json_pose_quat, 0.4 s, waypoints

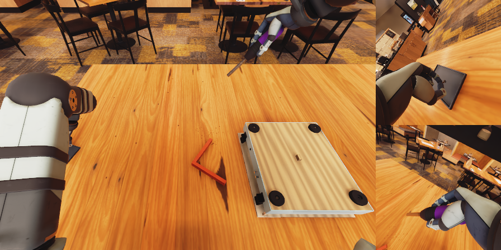R 599 -191 341, -2 43 -90, 100 1 -1, 24, tips 6 11 104, 17 48 106, 4 47 106, -11 40 102. L 455 459 22, -4 7 -100, 76 -65 -7, 0, tips 15 -33 90, 16 -44 92, 6 -37 57, -8 -35 51. Base. Head 0 50. Camera 132 0 556, 64 0 -77, 0 -100 0
{"right": {"position": [0.599, -0.191, 0.341], "rotation": [0.162, -0.687, -0.692, -0.152], "gripper": 0.024, "thumb": [0.006, 0.011, 0.104], "index": [0.017, 0.048, 0.106], "middle": [0.004, 0.047, 0.106], "ring": [-0.011, 0.040, 0.102]}, "left": {"position": [0.455, 0.459, 0.022], "rotation": [0.041, -0.907, -0.419, 0.001], "gripper": 0.000, "thumb": [0.015, -0.033, 0.090], "index": [0.016, -0.044, 0.092], "middle": [0.006, -0.037, 0.057], "ring": [-0.008, -0.035, 0.051]}, "base": [0.000, 0.000, 0.000], "head": [-0.001, 0.872]}

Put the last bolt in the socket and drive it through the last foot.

{"right": {"rotation": [0.162, -0.687, -0.692, -0.151], "gripper": 0.009, "thumb": [0.010, 0.036, 0.100], "index": [0.017, 0.035, 0.100], "middle": [0.004, 0.038, 0.102]}, "left": {"position": [0.455, 0.459, 0.028], "thumb": [0.014, -0.035, 0.090], "index": [0.017, -0.042, 0.091], "ring": [-0.008, -0.035, 0.050]}}
